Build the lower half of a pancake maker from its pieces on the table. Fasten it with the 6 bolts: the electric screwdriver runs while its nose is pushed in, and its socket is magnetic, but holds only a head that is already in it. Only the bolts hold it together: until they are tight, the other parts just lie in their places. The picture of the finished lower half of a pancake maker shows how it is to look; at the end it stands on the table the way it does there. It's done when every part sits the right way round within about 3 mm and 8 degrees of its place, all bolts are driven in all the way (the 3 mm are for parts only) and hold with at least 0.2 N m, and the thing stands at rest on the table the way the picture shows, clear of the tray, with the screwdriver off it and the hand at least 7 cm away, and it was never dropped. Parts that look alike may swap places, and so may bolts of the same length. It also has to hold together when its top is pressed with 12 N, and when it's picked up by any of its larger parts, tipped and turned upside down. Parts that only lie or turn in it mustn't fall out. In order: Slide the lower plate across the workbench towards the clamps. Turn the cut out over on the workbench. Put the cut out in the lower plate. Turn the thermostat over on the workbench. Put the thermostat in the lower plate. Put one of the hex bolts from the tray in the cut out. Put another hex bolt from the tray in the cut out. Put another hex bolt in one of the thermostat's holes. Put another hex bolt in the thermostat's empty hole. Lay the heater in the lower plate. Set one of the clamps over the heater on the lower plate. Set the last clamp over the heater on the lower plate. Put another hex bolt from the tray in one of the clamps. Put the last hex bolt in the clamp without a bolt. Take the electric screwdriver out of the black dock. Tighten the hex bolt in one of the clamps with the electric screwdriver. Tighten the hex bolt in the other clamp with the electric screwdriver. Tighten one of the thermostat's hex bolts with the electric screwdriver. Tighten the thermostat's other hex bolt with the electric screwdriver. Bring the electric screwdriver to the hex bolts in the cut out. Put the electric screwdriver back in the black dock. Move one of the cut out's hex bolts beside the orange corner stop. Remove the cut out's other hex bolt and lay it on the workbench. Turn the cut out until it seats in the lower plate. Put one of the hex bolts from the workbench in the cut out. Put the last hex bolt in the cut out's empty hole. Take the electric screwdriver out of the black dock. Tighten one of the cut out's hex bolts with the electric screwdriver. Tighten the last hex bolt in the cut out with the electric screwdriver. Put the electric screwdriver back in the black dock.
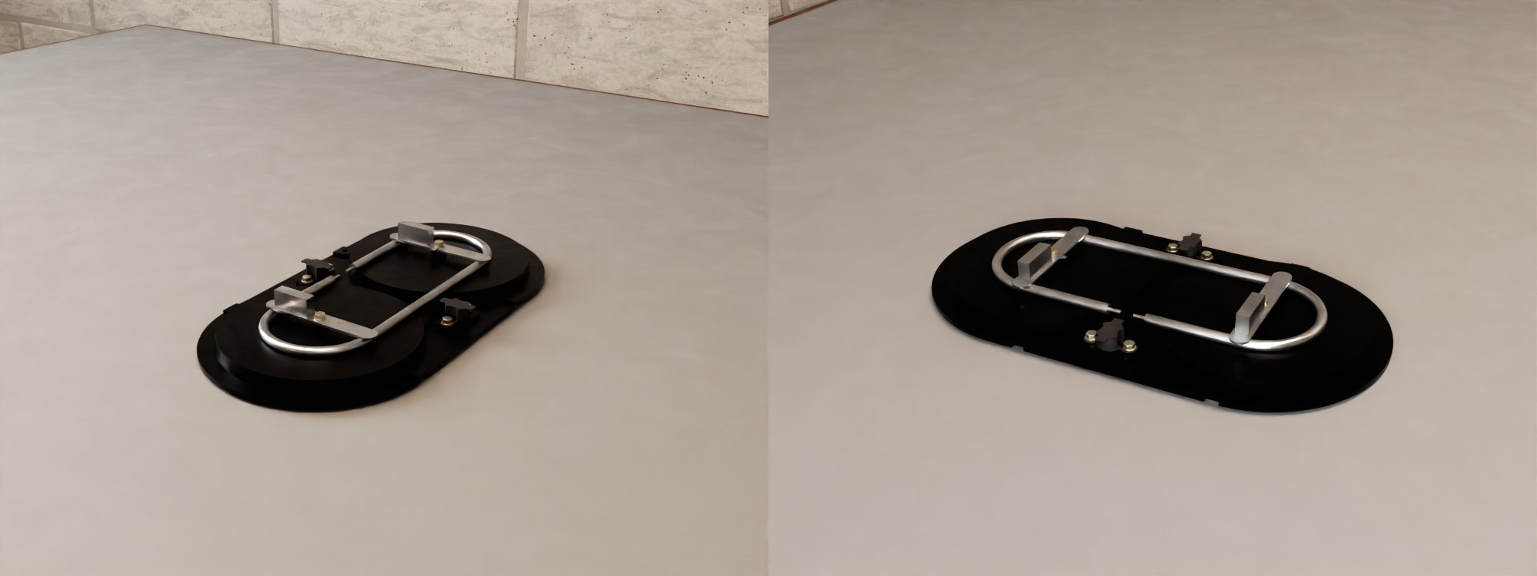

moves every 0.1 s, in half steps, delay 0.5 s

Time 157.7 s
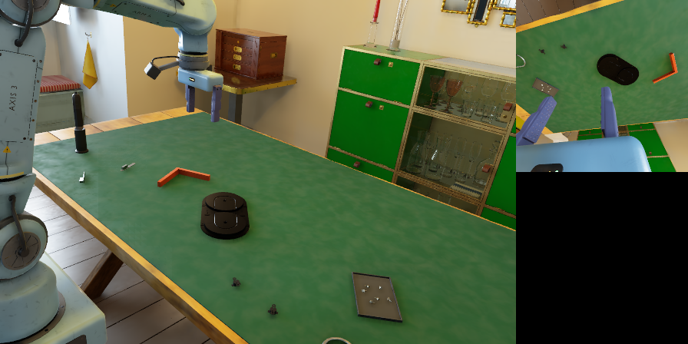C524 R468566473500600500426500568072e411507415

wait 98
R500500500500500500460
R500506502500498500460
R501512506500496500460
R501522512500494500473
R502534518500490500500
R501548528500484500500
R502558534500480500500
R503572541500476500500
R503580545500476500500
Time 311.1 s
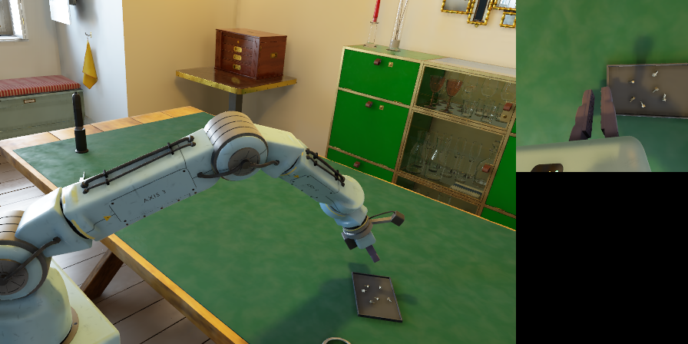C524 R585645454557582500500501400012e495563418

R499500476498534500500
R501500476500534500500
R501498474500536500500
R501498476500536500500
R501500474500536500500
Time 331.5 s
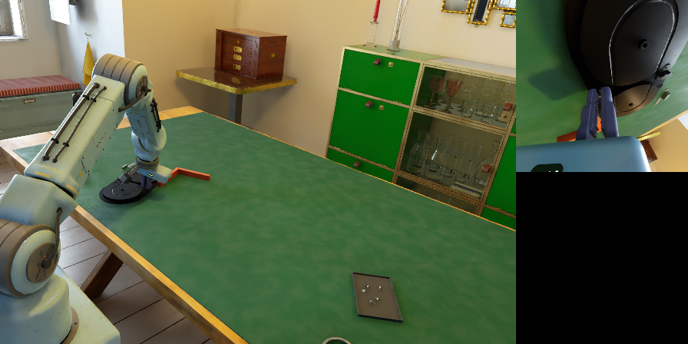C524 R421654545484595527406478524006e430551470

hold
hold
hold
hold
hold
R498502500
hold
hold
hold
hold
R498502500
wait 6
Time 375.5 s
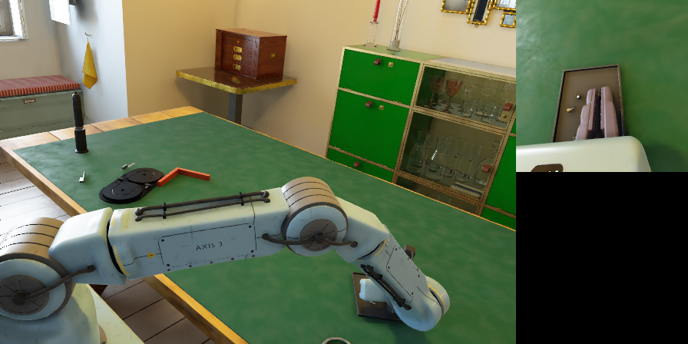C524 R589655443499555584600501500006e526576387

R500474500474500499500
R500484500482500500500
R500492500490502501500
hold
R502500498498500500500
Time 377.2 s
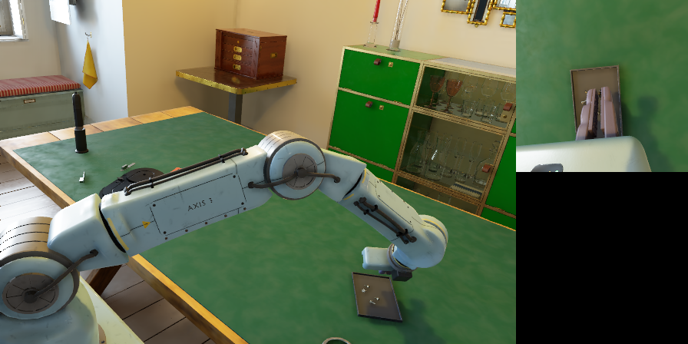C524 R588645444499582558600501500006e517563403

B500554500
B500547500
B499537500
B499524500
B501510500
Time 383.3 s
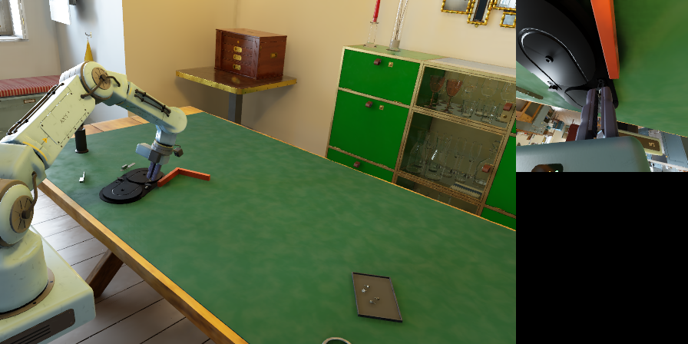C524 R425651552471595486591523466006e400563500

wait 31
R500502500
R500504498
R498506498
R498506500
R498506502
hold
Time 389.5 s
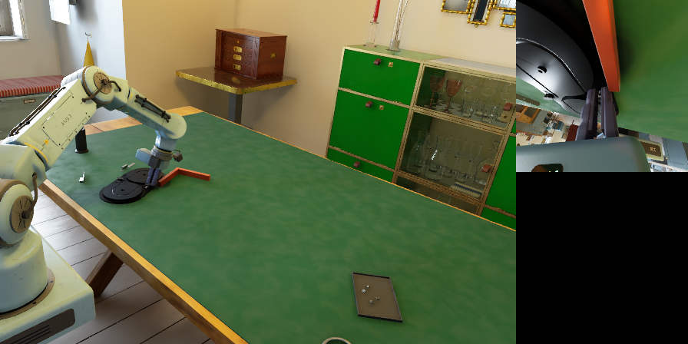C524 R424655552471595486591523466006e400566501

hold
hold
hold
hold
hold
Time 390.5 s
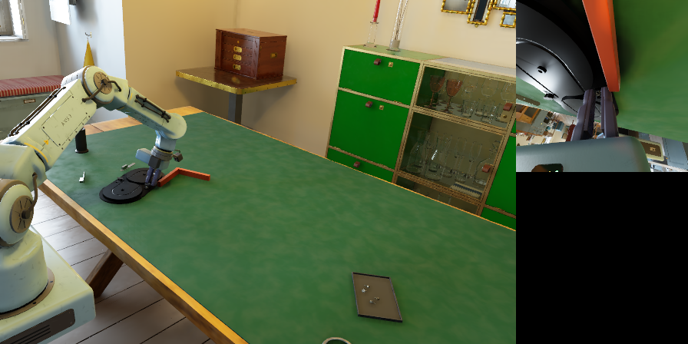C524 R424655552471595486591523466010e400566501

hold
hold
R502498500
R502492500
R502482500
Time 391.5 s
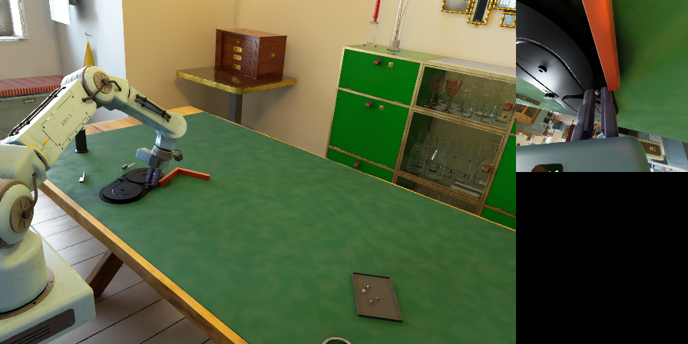C524 R425654552471595486591523466010e400565500

hold
hold
hold
hold
hold
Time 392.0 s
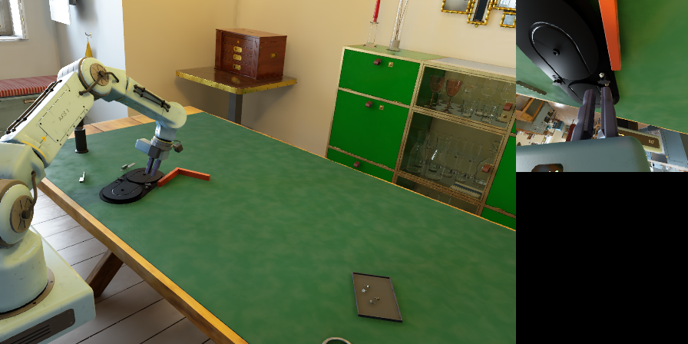C524 R425645552471595486591523466010e399559498

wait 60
B499508500
B499522500
B500537500
B500546501
B500546501
B500539500
B500525500
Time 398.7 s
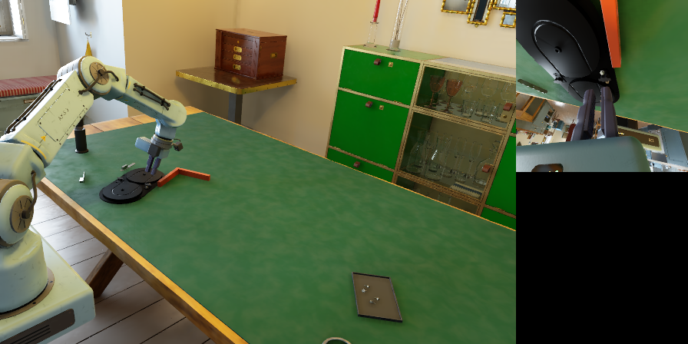C524 R423645553471595486591523466010e396559501

hold
hold
hold
hold
hold
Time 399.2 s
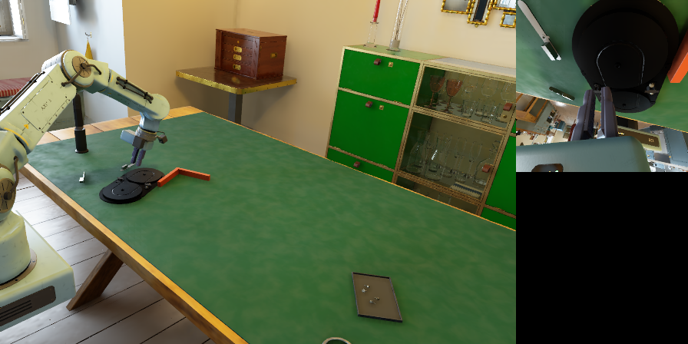C524 R406645569471595486591523467010e380559516

hold
hold
hold
hold
hold
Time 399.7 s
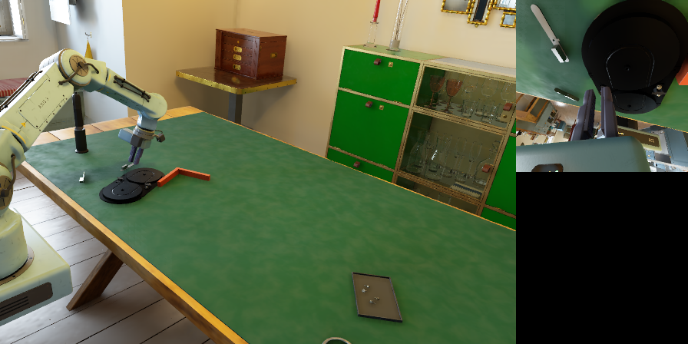C524 R406645569471595486591523467010e380559515

hold
R502500498500500500504
R507500495
R515500488502502498500
R527500477504504496497
R540498466504506496500
R555498456506508497500
R566500447509510495500
R571500442509510493500
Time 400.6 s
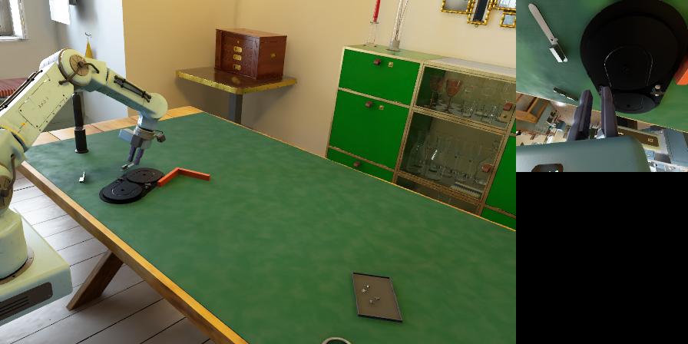C524 R407645568471595487591523466014e381558515

R575500438509510493500
R580498437509512493500
R580496437509512491500
R580500437509512491500
R580500437507512493500
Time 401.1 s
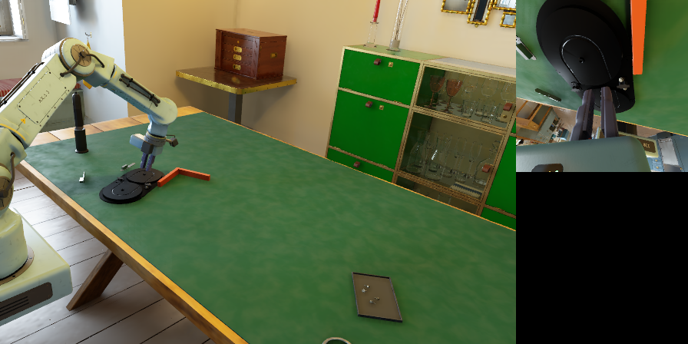C524 R423645555475597496589521461011e386550511

R580500437507512493500
R577498438509512491500
R580498437509512491500
R580500437507512491500
R579498439507512491500
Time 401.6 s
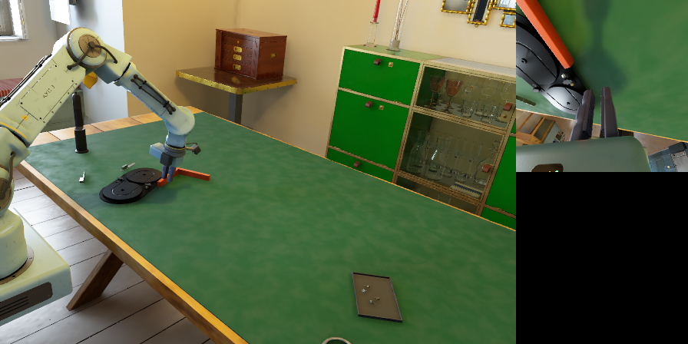C524 R445645537482598506586518452011e398544504

R580498437507512491500
R578500436507512491500
R578500436507512489500
R578500436507512489500
R578500436505512491500
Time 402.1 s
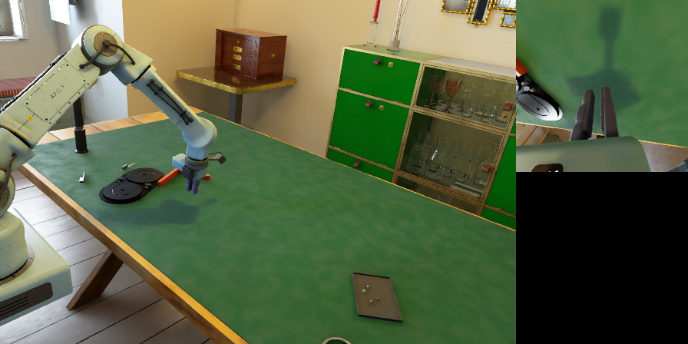C524 R467644520492598516581516444011e411541496

R577500438505512491500
R575500438507512489500
R576500434505512489500
R578500436505512491500
R580500437505514489500
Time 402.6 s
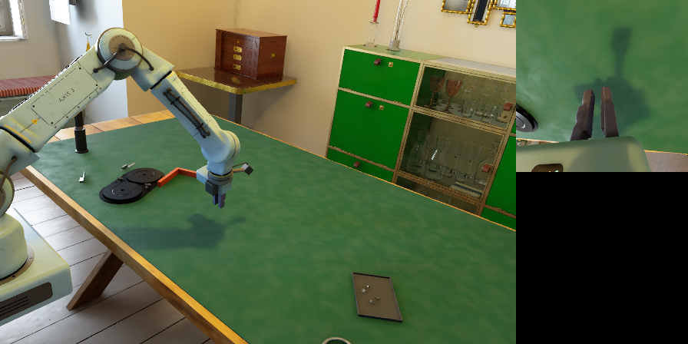C524 R489644502503597522575512435011e426541487

R578498434505514489500
R578496434505512489500
R580498437505512489500
R579500439505514489500
R580500437505514489500
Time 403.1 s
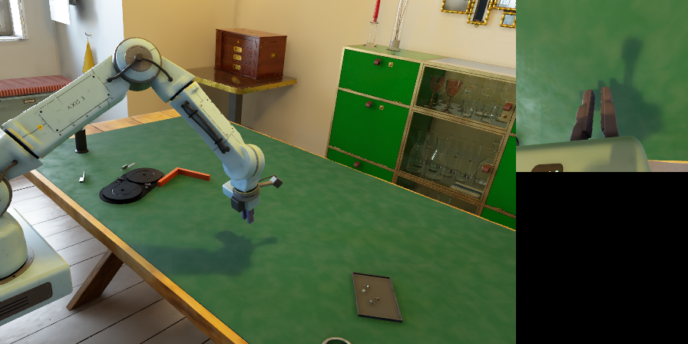C524 R508644487514595526569509428011e437544479

R580500437503512488500
R578500436503512488500
R580500437503514488500
R580500437503514488500
R577500438503514488500
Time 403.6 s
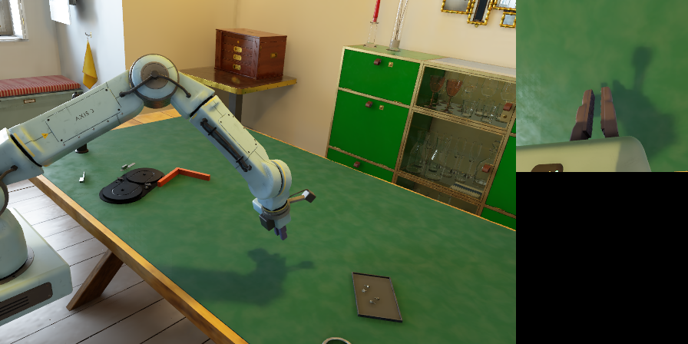C524 R533644468529591528559506420011e451551465

R576500436504514486500
R573500438504512486500
R569502443504512484500
R557510456508510479500
R540516470511506473500
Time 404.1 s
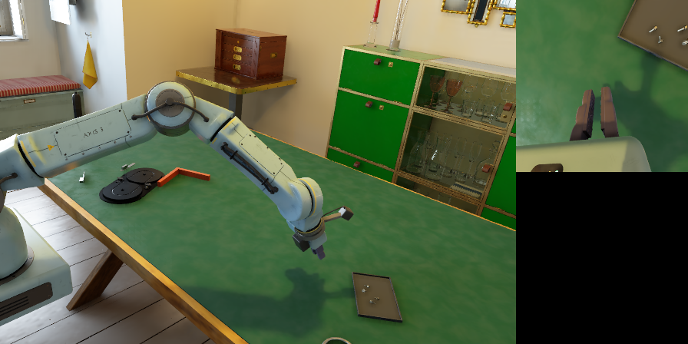C524 R555644450542587526549503413011e462563453

R520518486512504469500
R506518497512502469500
R500520500511500471500e504494468
R498522500513500473500
R498518502510500479500
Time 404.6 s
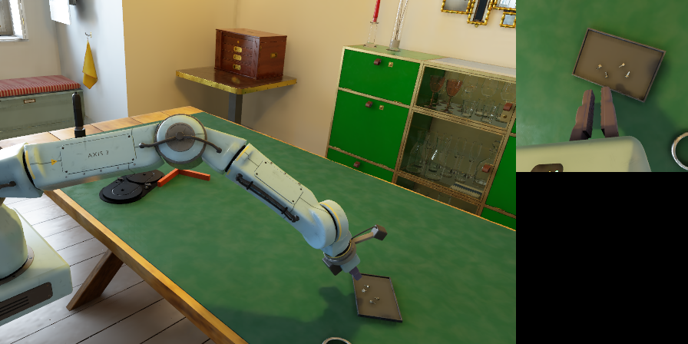C524 R571646437556578526541501409011e468573442

R500510500506500485500
R500504500503500490500
hold
hold
R502500500
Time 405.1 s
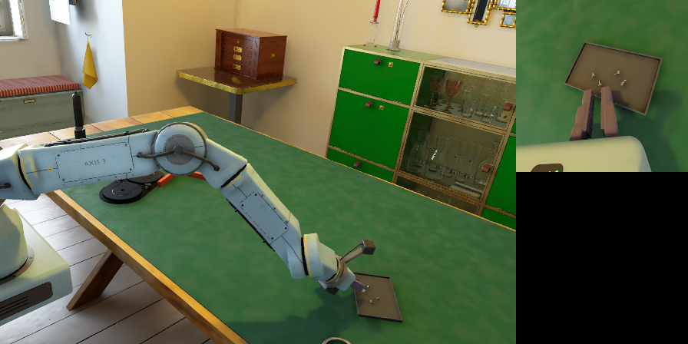C524 R572651436575557533539501408011e470572433

hold
hold
hold
hold
hold
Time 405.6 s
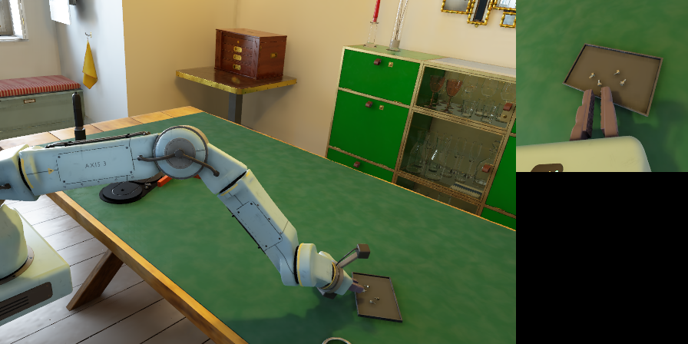C524 R572652436578552534540501408011e470574432

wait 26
R502502500
R506504503500498500500
R509506505
R513506506500498498500
R513506506
R511506505500498500500
R509506505
R508506503500498500500
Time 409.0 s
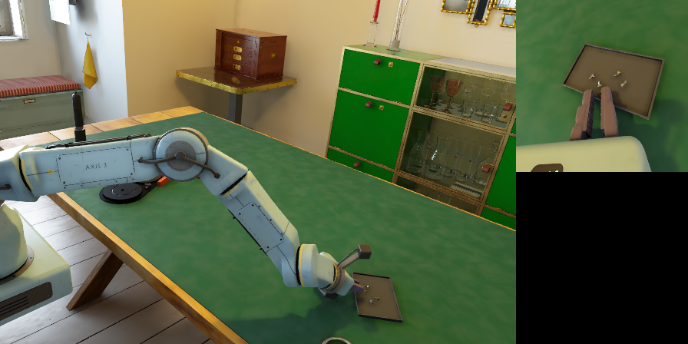C524 R573652436578552535540501409011e470575432

R506506503
R504504502
R502504502
R502504502
hold
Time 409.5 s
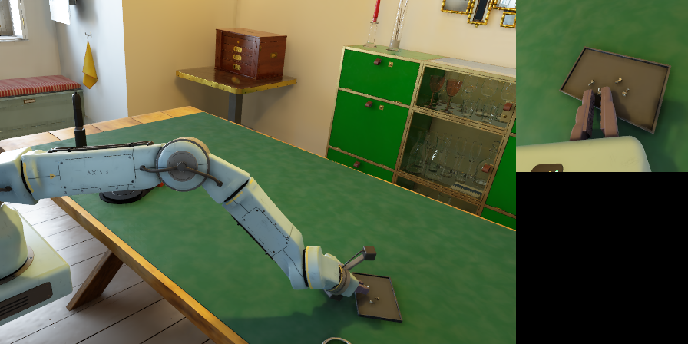C524 R577654438577552536542501409011e472580431

hold
hold
hold
hold
hold
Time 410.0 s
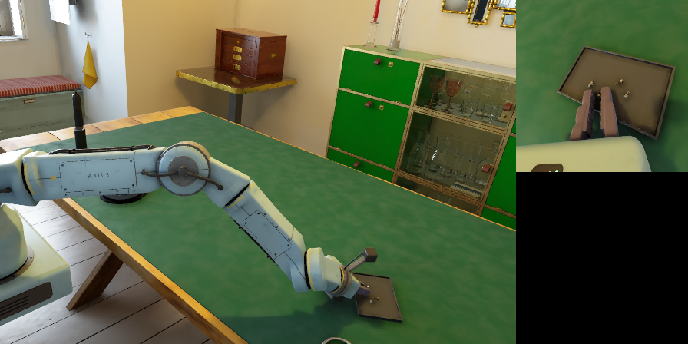C524 R577655438577552536542501409011e472582431

hold
R502502500
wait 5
R500502500500500500489
hold
hold
hold
hold
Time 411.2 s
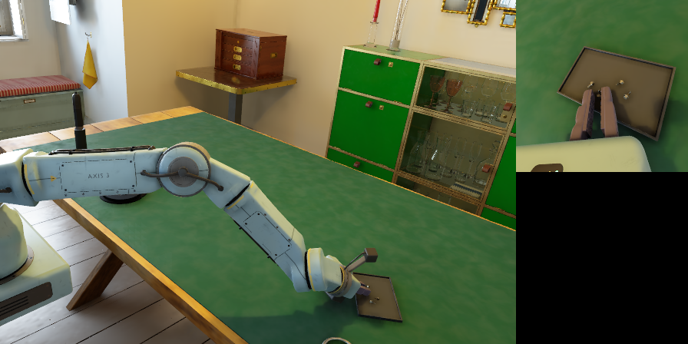C524 R577655438577552536542501409011e472582431

hold
hold
hold
hold
hold
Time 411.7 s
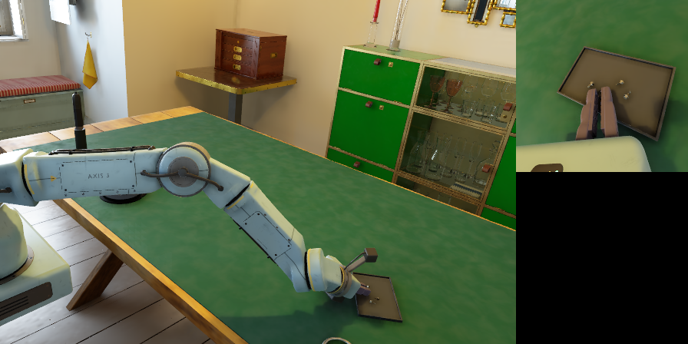C524 R577655438578552536542501409006e472582431

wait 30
R500500500498500504500
R500496500495500508500
R500486500492500515500
R500476500492500521500
R500468500489500525500
R500470500487500529500
R493470505486500531500
R483472512484498532500
R463480526485496526500
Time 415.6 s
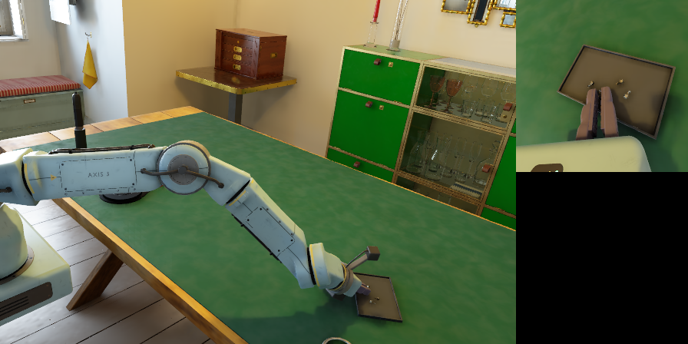C524 R577654438573560534542500409006e471580432

R439492541488494517500
R423496554493492511500
R419496557493492509500
R419500557493492509500e458442566
R415502557491490509500
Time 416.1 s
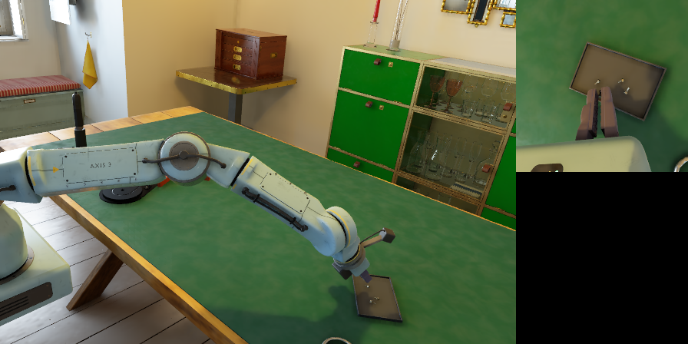C524 R575645440553581526544500410006e470579441

R415502557491490509500
R417500557493490509500
R419502557493490509500
R419504555491490509500
R417502557491490507500
